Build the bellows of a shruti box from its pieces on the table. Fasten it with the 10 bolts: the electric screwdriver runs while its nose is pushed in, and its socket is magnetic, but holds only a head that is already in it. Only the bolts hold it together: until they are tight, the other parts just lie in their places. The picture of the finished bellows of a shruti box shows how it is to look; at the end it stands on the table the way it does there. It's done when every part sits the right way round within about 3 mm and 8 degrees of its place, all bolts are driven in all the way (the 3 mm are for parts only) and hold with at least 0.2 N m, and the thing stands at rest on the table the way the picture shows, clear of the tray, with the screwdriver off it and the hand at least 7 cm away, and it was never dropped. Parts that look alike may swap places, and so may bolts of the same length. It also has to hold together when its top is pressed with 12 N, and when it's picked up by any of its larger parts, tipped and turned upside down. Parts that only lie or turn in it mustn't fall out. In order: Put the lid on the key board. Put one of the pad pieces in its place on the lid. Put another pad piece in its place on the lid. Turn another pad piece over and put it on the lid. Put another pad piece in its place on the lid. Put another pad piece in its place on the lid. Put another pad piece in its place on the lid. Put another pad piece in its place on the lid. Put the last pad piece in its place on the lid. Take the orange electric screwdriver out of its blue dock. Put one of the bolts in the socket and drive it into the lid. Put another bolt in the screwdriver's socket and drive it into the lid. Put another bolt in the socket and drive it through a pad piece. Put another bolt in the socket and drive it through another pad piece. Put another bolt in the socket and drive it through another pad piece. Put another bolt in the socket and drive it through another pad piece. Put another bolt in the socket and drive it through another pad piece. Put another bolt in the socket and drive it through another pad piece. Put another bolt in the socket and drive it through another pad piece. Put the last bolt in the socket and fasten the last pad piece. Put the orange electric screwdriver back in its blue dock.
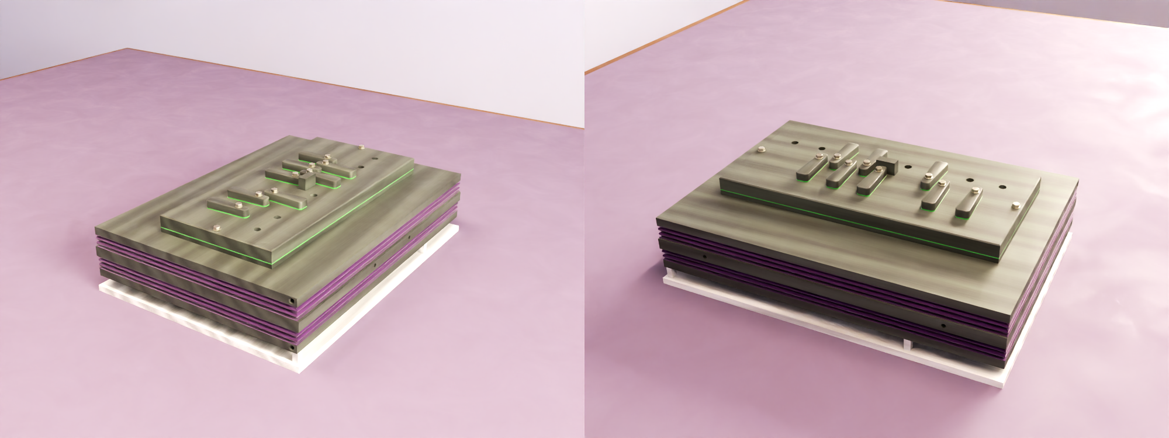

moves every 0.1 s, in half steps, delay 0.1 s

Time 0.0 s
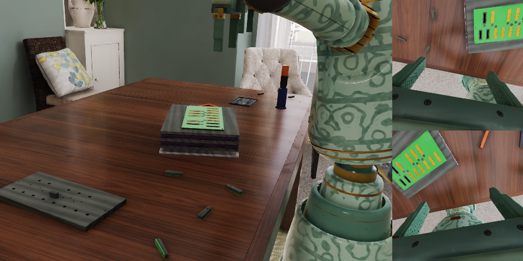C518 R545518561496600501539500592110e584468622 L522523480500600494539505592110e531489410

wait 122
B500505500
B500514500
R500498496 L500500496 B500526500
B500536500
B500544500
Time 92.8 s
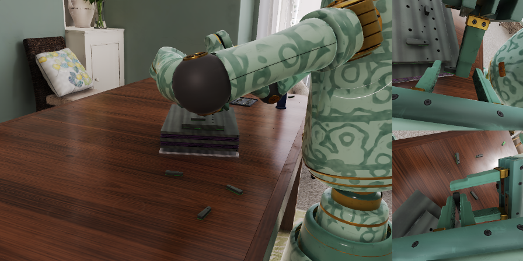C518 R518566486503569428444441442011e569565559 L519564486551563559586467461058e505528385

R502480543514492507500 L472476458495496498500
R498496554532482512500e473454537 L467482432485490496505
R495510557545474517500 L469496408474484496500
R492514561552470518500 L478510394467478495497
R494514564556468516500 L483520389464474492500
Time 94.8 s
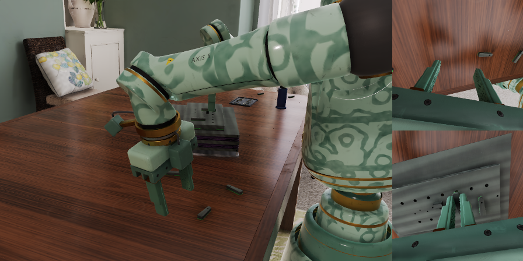C518 R514574518505600500494500400011e556538574 L496579387516598514558479579060e548504347

L478520394478460510500
L480522397481462511500
L484518411483468512500
L487512431487476510500
L489508452490484507500
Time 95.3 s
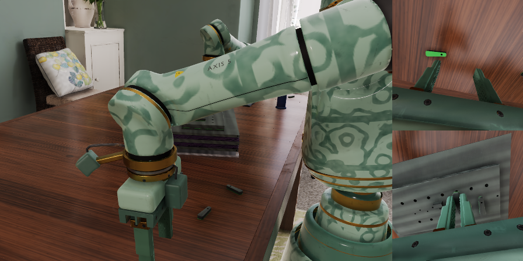C518 R514574518505600500494500400011e556538574 L491585361506600500528499596060e553503345

L491506467494488505500
L495502478497492503500
L498502486497494503500
L499500492
hold
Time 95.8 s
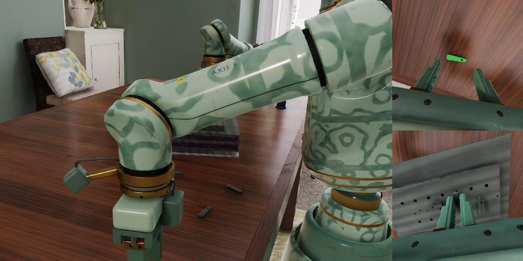C518 R514574518505600500494500400011e556538574 L488587352502600495518505598060e554502345

hold
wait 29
L500502500
R502506499500498500500 L500518500
R502514499 L498534501
R500516500500498500500 L499542503
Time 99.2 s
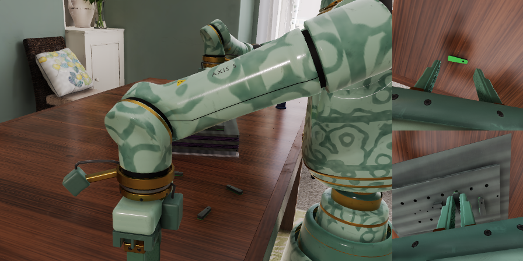C518 R514575518505600500495500400011e556539574 L488588352501600495518505598060e553503346

R499514503 L499538503
R501512502 L498530501
R501512502 L498522501
R500510500 L500516500
R503508501 L500510500
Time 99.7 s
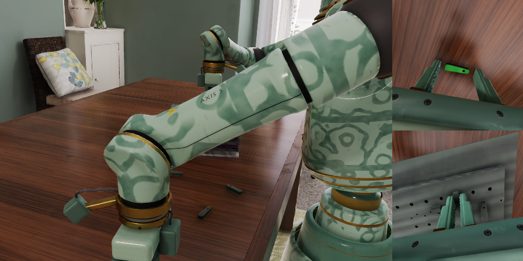C518 R514579518505600500496500400011e558542573 L488598352501600495517505598060e548505347

R503504501
hold
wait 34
R503502501
R502500499500500500515 L500500500500500500460
R502500499500500500507 L500500500500500500460
